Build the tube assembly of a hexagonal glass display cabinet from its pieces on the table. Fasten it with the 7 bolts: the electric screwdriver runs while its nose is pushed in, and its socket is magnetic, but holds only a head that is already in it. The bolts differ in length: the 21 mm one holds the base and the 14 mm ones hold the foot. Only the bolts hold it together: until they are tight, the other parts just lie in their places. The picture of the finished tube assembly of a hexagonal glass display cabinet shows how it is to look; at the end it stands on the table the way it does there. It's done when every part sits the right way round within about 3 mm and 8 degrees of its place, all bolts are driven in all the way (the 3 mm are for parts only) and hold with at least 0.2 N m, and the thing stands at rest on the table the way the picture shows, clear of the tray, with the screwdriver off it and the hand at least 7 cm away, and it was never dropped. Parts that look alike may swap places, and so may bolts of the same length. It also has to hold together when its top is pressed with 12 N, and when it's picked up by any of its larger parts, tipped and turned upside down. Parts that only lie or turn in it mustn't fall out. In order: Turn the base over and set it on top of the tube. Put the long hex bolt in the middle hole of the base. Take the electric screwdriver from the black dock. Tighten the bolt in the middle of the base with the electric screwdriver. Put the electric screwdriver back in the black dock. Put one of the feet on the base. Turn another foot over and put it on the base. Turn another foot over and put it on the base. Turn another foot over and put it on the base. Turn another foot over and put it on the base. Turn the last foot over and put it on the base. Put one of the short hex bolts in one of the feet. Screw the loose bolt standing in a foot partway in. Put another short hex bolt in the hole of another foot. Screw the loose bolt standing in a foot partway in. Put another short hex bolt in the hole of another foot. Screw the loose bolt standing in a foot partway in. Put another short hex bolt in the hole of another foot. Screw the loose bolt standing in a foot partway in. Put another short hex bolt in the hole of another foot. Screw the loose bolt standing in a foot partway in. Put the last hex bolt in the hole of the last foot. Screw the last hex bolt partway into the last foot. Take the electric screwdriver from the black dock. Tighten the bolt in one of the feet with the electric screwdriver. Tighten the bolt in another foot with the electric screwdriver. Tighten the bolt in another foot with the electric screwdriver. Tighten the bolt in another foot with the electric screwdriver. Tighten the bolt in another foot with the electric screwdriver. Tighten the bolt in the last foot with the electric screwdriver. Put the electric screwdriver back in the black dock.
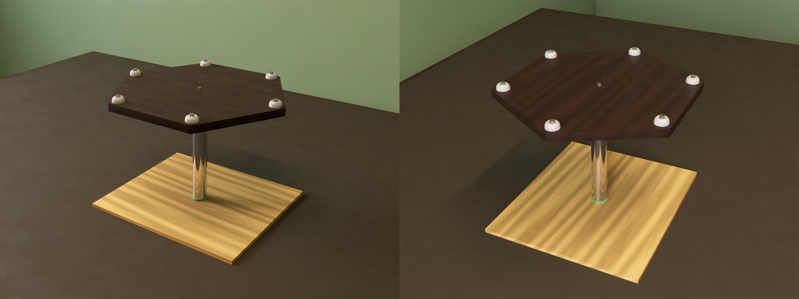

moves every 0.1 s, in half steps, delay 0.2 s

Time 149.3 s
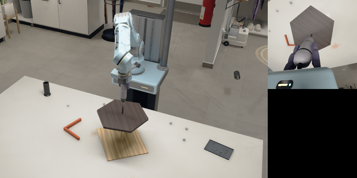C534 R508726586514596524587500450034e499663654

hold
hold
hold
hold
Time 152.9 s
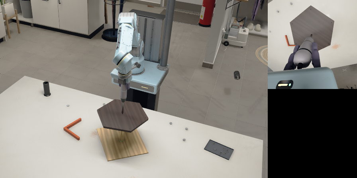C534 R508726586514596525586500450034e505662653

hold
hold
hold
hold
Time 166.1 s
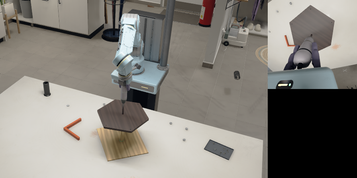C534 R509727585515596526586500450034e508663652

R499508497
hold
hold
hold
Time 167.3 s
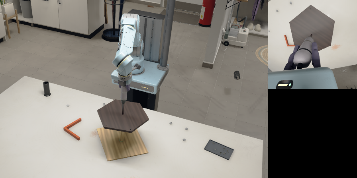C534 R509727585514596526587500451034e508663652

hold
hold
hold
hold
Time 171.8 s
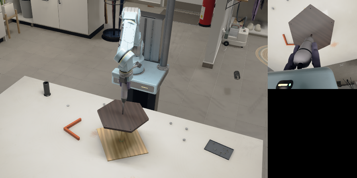C534 R509727589513598516586496450034e509656660

R501506519487500502500
R502506517489500503500
R502506517489500503500
R499506518488500501500
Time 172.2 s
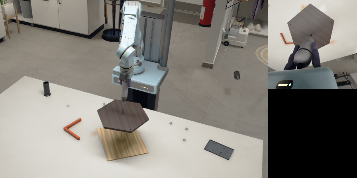C534 R510728594512599506587492450034e510650667

R499506518488500501500
R501508519487500502500
R502506517489500503500
R501502514492500502500
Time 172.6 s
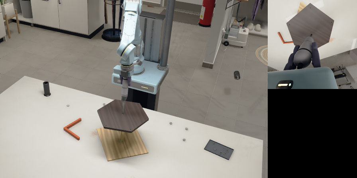C534 R510728598511599496587488451034e511646674

R501500512495500502500
R500494509495500502500
R502488505
R501486503499500502500
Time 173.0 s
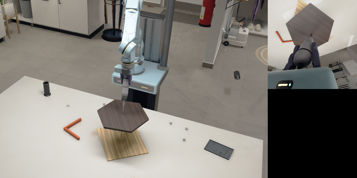C534 R511729601510599488587486452034e511643680

R500488500
R500490500
R497490501
R496488503
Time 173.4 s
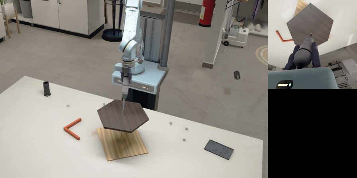C534 R511727602509599487587486452034e512642682

R488484509500496500500
R473484520500492500500
R452486533503488499500
R433490548504484500500
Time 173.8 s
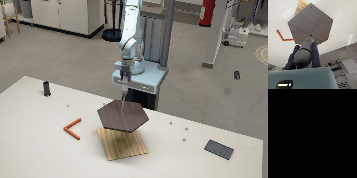C534 R510725602509599487587486454034e512641683

R420494555506482501500
R417496557506480501500
R415498556506478501500
R414498558508478502500
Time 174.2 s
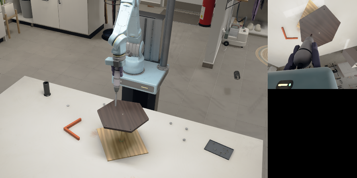C534 R496723612511599491592487463034e507639689

R412498562508480502500
R416498559506480501500
R414498558505478503500
R412498557507478504500
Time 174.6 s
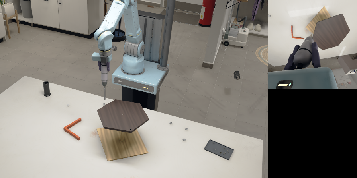C534 R478723625511599499597489478034e503638693

R413498560507480504500
R416498559505480503500
R416500559505478503500
R414500558507478504500
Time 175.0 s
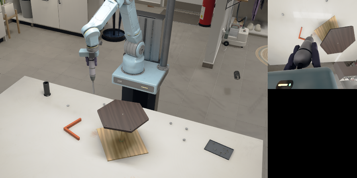C534 R459723638510599505599491493034e498638696

R414498558507480504500
R413496560507478504500
R416498559504478505500
R415502556504478505500
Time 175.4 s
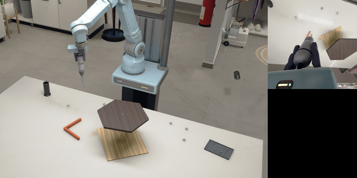C534 R441723651506599511599493509034e491639697

R416510555506480506500
R417518553506480506500
R418526555506478506500
R418530555504478505500
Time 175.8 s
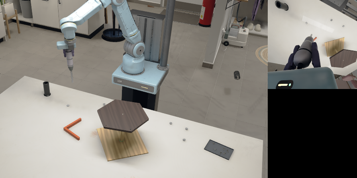C534 R422724664501599516597495525034e484642698

R419534554503480506500
R419534554503480506500
R418534555503478506500
R419532554503478506500
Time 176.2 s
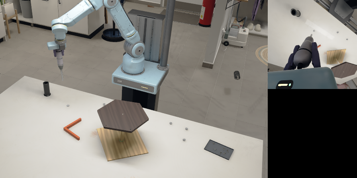C534 R404731676495598520592497540034e474646698

R420532552503480506500
R421532550503480506500
R431534544503482506500
R446532537502484505500
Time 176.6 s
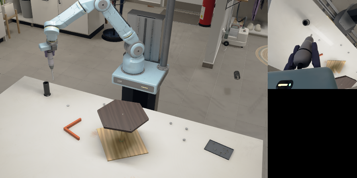C534 R387739688488597521584499554034e462652700

R467526523501490503500
R485516510501496503500
R496514500
R500522500
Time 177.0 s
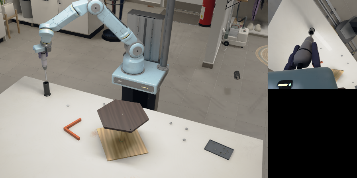C534 R375746697483596522578500563034e453658702

R497534501
R497542501
R497548501
R499554502
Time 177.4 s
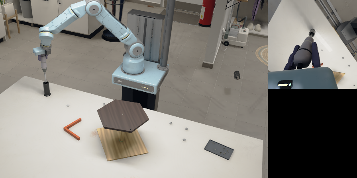C534 R374751697482596522577500563034e451660702

R502556501
R503548499
R501536498
R500524500
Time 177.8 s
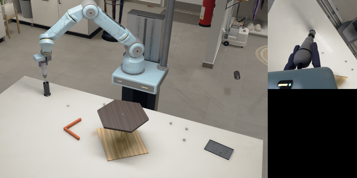C534 R373763697482596522578500563034e446665700

R502514501
hold
R501500498
hold
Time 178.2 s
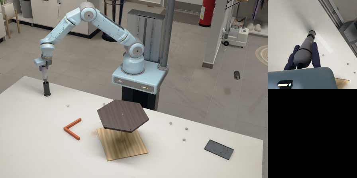C534 R373770697482596522578500563034e444668699

hold
R500496500
hold
hold
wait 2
